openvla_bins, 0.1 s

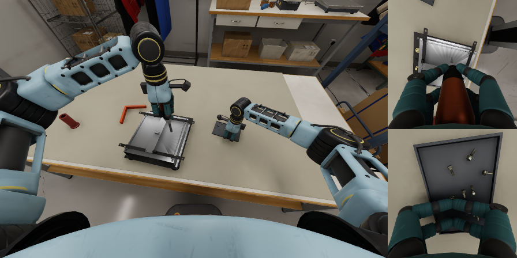R 201 35 728, 1 57 82, 45 -73 51, 0, tips 19 -6 107, 19 5 107, -19 6 108, -19 -6 108. L -99 -56 460, 1 59 81, 0 81 -59, 11, tips 20 14 130, 19 -13 130, -19 -4 129, -19 6 130. Base. Head 0 55. Camera 611, 0 -57 -82

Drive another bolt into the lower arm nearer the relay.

128 128 128 128 128 128 0 128 128 128 128 128 128 128 128 128 128 128 128 128 128 128 128 128 128 0 128 128 128 128 128 128 128 128 128 128 128 129 128 128 128 128 128
